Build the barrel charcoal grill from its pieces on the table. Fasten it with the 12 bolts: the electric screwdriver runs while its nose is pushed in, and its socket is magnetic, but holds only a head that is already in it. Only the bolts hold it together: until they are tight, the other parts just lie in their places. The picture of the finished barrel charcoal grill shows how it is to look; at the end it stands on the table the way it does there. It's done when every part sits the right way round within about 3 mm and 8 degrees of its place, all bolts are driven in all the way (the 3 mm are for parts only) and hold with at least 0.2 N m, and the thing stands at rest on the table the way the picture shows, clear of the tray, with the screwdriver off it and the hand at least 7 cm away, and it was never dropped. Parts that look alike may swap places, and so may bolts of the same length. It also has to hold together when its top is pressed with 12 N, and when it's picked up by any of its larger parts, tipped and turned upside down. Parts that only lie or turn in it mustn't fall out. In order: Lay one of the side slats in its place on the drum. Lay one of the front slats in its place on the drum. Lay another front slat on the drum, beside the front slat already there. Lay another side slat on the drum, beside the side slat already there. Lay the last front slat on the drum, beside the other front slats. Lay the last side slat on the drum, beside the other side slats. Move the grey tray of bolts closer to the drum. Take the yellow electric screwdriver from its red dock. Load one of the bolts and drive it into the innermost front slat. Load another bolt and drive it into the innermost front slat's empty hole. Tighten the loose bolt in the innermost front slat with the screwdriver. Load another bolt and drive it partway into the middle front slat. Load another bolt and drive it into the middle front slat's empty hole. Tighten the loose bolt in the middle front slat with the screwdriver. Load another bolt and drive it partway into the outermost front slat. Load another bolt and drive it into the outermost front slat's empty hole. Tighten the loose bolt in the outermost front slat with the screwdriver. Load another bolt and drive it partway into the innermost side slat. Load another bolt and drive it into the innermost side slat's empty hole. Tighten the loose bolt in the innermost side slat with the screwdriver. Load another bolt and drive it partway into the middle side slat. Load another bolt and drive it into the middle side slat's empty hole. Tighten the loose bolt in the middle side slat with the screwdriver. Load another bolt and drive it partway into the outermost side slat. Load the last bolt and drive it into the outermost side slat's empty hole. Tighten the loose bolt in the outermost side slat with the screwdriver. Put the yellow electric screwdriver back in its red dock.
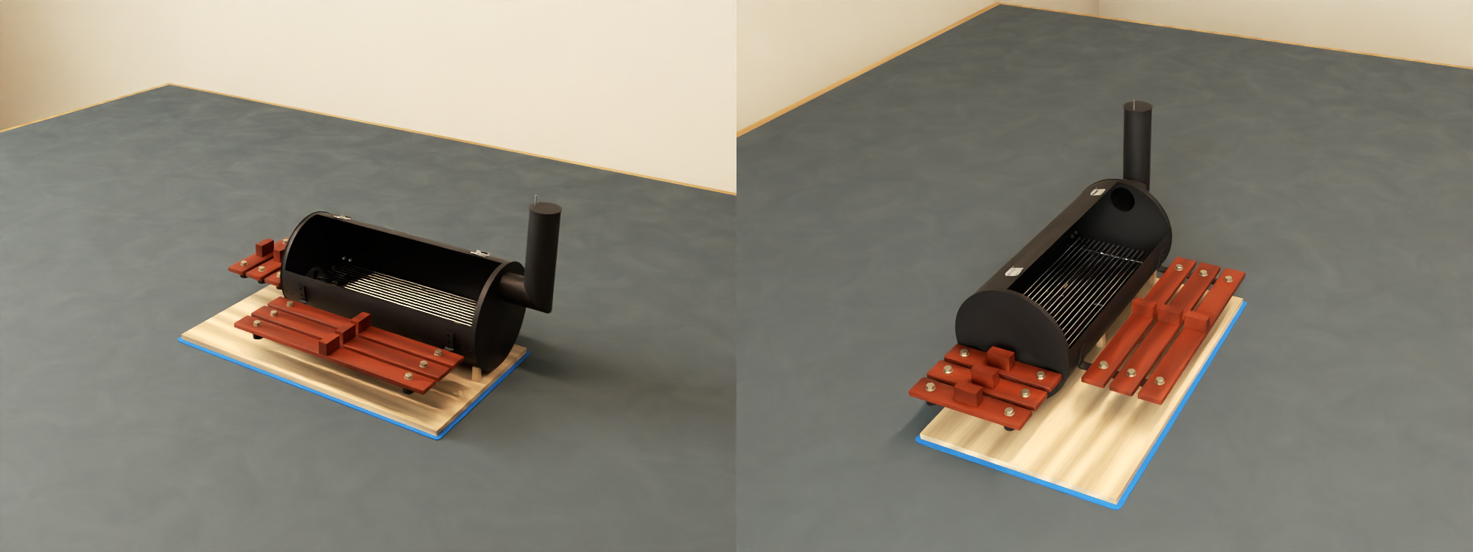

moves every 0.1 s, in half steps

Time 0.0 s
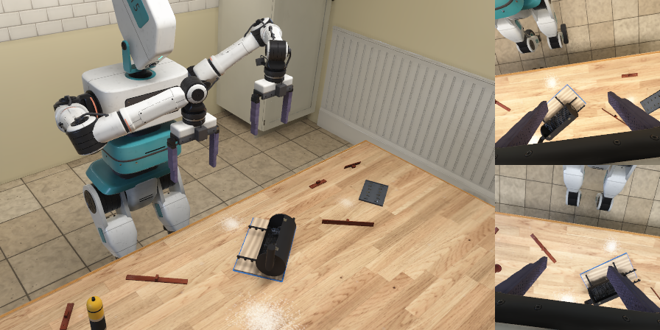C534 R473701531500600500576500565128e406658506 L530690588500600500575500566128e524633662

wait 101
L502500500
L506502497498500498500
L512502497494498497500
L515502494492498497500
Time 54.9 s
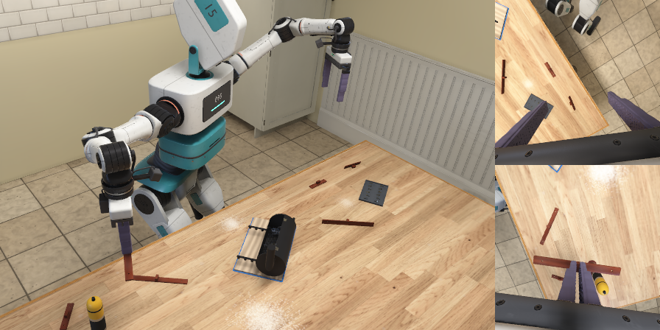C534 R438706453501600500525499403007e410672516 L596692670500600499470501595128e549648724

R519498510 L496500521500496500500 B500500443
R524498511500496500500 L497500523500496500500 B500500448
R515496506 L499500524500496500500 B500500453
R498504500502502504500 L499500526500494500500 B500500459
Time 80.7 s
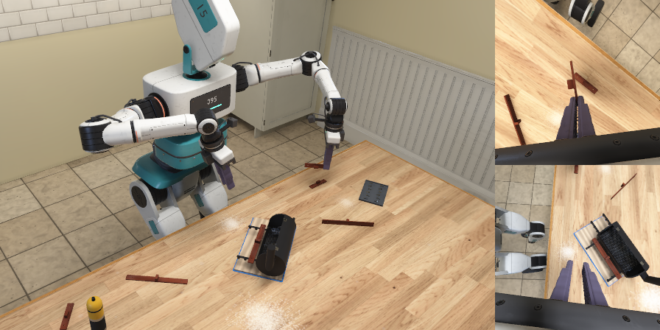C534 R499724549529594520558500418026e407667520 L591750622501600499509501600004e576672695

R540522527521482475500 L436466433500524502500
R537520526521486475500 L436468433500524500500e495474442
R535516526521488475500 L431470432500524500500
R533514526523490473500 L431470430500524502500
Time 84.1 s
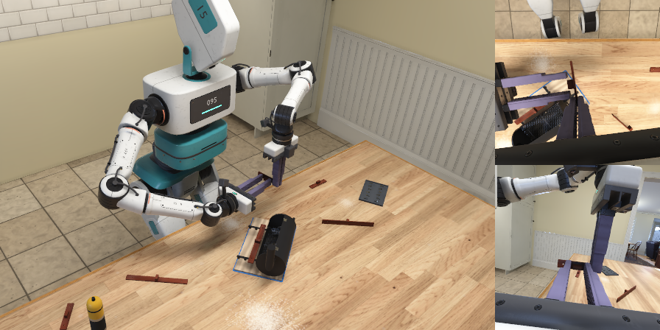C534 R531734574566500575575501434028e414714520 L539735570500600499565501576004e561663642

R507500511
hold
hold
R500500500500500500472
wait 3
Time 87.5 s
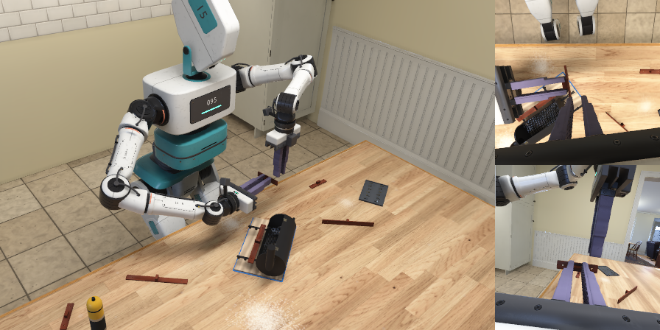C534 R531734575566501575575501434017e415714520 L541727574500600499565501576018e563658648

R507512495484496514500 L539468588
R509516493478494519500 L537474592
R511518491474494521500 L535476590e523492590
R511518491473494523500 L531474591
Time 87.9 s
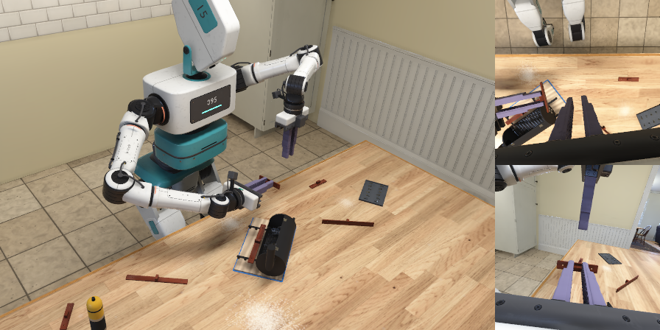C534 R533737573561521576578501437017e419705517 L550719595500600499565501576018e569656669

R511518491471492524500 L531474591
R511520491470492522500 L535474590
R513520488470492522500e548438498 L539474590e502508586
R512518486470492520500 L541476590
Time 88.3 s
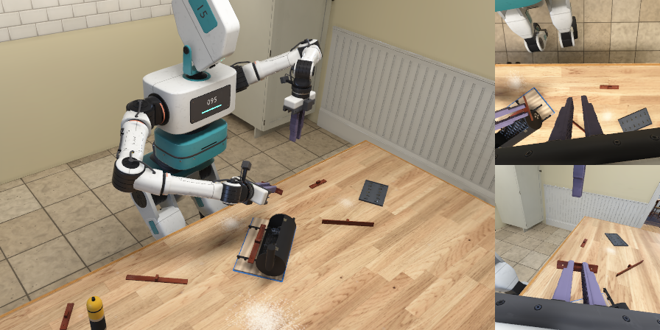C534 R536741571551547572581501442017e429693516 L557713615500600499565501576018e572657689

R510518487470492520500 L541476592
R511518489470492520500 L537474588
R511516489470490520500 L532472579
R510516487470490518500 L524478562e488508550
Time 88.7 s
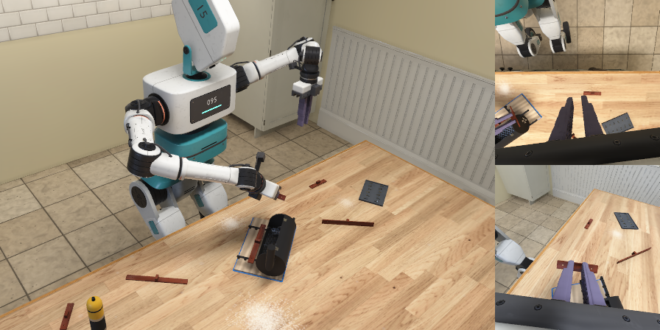C534 R538745568538569562585501447017e440681518 L565707634500600498565501576018e570662707

R510516483468490518500 L517486542
R510516483468490518500 L511492521
R510516483468490516500
R512516482469488514500
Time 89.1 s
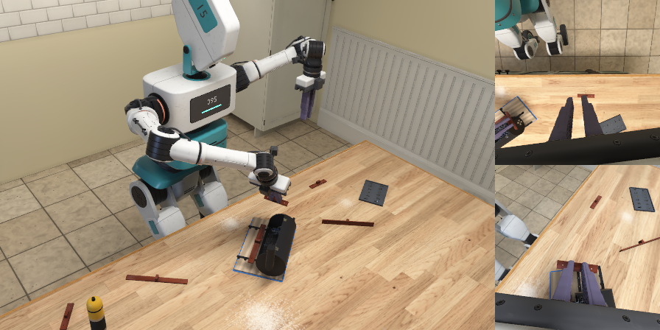C534 R541748564523586546589501454017e453672524 L568706640500600499565501576018e569663711

R514514480469488514500e559466541
R514514480467488514500
R512514480467488514500
R514516480467488512500
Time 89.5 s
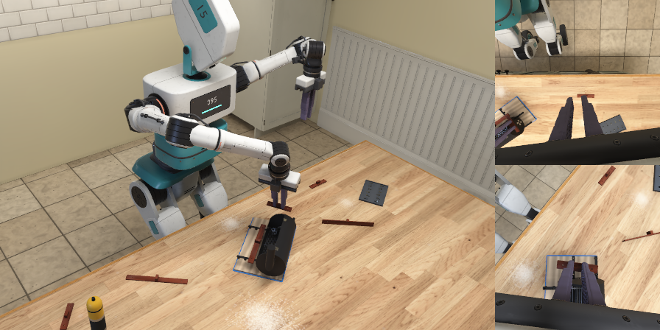C534 R544751560510596526593501463017e465666533 L568706640500600499565501576018e569663711

R516516480467486510500
R520516480469486510500
R520520480473486509500
R512528486482490504500
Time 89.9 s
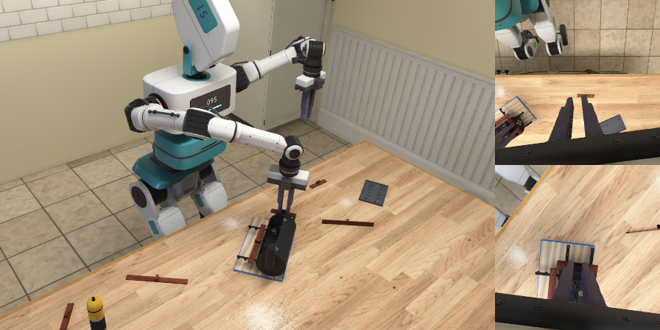C534 R548755555500600503596501473017e476666544 L568705640500600500565500576018e569663711

R505530493490496501500
R502520496
hold
R500500500
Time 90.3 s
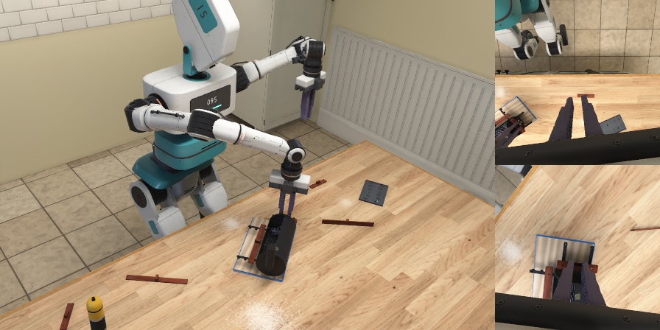C534 R548759554500600499597500474017e478668545 L568706640500600499565501576018e569663711

hold
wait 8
R498504498
R496512497
R496516497500502500500
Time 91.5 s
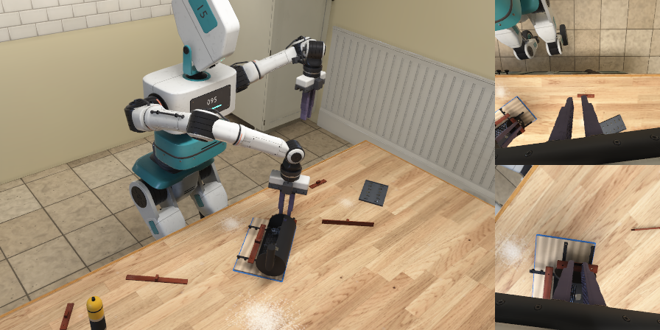C534 R548760554500600499597500474017e478668545 L568706640500600499565501576018e569663711

R498516496
R500514498
R500514498
R500510500
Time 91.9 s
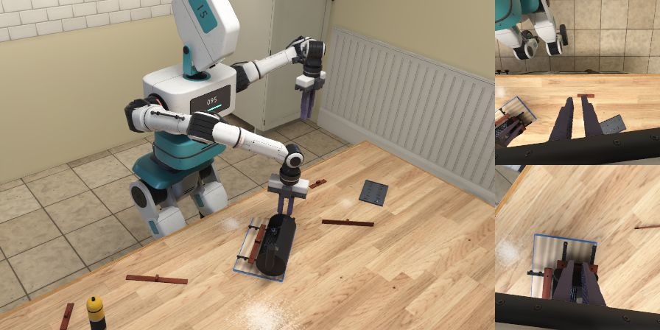C534 R548764553500600499596500473017e478670544 L568706640500600499565501576018e569663711

hold
hold
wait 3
R500502500
hold
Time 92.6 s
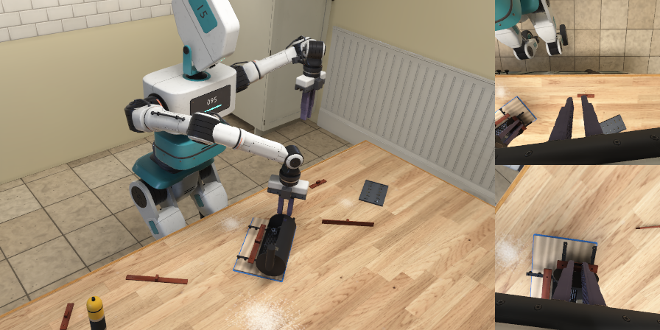C534 R548764553500600499596500473017e478670544 L568706640500600499565501576018e569663711

R498502498
hold
R500500500
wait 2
R500500500500500500515
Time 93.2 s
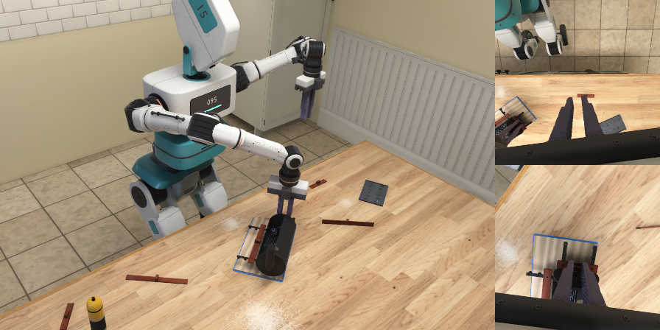C534 R548764553500600499596500473017e478670544 L568706640500600499565501576018e569663711

R500500500500500500514
hold
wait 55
R500498500
R498482500
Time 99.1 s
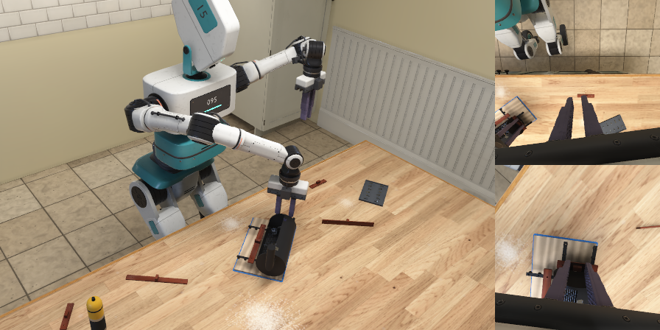C534 R548764553500600499596500473031e478670544 L568706640500600499565501576018e569663711

R498460500
R496436498
R489420495500502500500e480452500
R470422481500506500500
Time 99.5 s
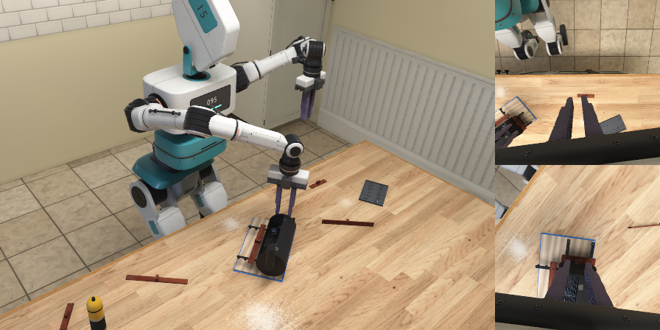C534 R546751553500600499596500473031e475663544 L568706640500600499565501576018e569663711

R445434464500512500500
R426460452502516502500
R415484448502520502500
R413496444500520502500
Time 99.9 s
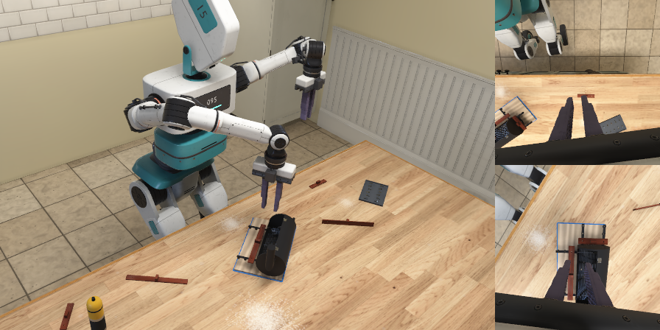C534 R531742543500600500592500462031e459654535 L568706640500600499565501576018e569663711

R414498442500520502500e416496458
R417498446500520502500
R415500448500520502500e413518460
R413500446500520502500
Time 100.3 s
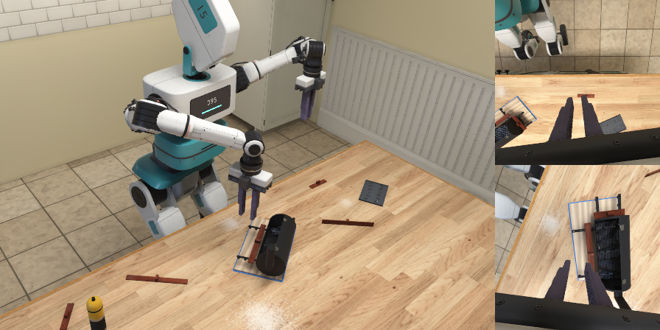C534 R515741532500600499587500450031e440655526 L568706640500600499565501576018e569663711

R412500442500520502500e408526469
R415500444500518502500
R417504447500520502500e414530484
R416502452498520500500e410542489
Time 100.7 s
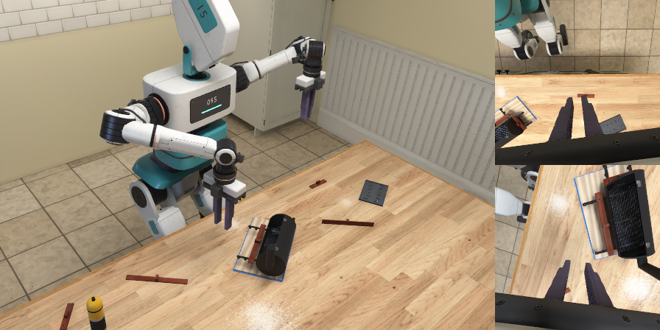C534 R493742519500600500577500436031e419661521 L568706640500600499565501576018e569663711

R410498452498520502500
R407496449500520502500
R411496446500518502504e418542506
R413498446500518502500
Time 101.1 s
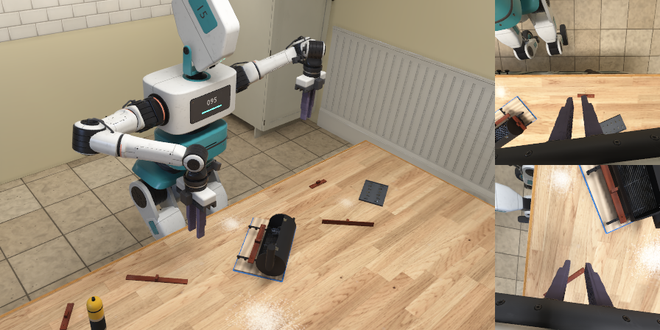C534 R473741508500600500566500425031e399670521 L568705640500600499565501576018e569663711

R415502444500520502500
R413502444500520502500
R409500444498520502497
R407500445498520502500
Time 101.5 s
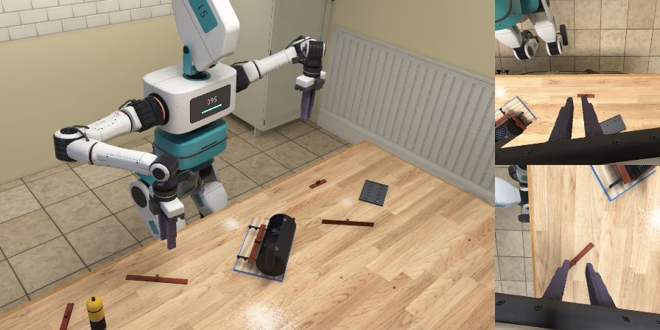C534 R456741497500600500556500417035e385679525 L568706640500600499565501576018e569663711

R407500447500520502500
R411502446500520500507
R413504446498520500500
R413504444498520502500
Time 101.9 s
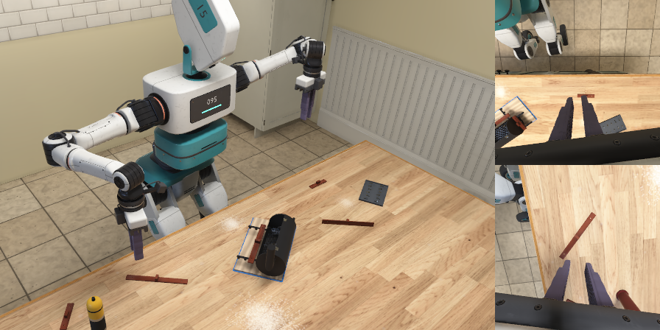C534 R433742484500600500540500408032e375686531 L568706640500600499565501576018e569663711

R410502442498518502500
R410502442500518502500
R413500446500520502500
R413500448498520502500
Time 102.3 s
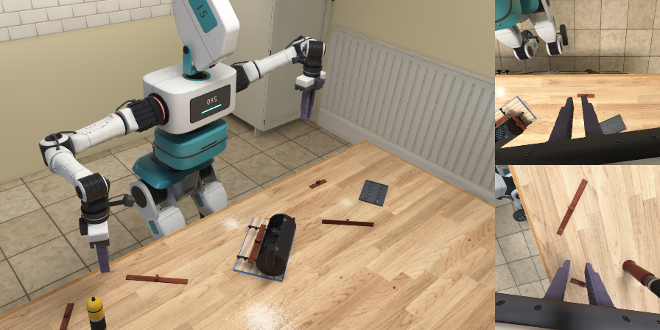C534 R413742471500600501526501404032e372688533 L568706640500600499565501576018e569663711

R413504448498520502500
R415512448498520502500
R425520449498516500500
R445532458498512500500
